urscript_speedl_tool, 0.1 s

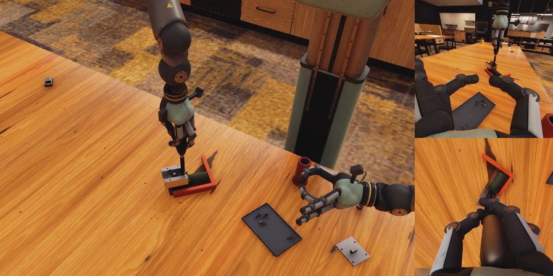R -83 728 775, -3 100 5, 77 6 -64, 26, tips 0 -6 144, 23 1 146, 0 37 145, -23 0 146. L 232 733 615, -97 0 22, 22 0 97, 16, tips 0 18 129, 23 -102 129, 0 -16 131, -23 -101 131. Base. Camera 1679, 0 69 73, 100 0 0

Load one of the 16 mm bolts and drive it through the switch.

speedl(in_tool([0.003, 0.003, 0.007, 0.00, 0.00, 0.00]), a=5) # right
rq_move(233) # right
set_thumb([0.000, 0.000, 0.000]) # right
set_index([0.000, 0.000, 0.000]) # right
set_middle([0.000, 0.000, 0.000]) # right
set_ring([0.000, 0.000, 0.000]) # right
speedl(in_tool([0.000, 0.000, 0.000, 0.00, 0.00, 0.00]), a=5) # left
rq_move(222) # left
set_thumb([0.000, 0.000, 0.000]) # left
set_index([0.000, 0.000, 0.000]) # left
set_middle([0.000, 0.000, 0.000]) # left
set_ring([0.000, 0.000, 0.000]) # left
set_base([0.000, 0.000, 0.00])
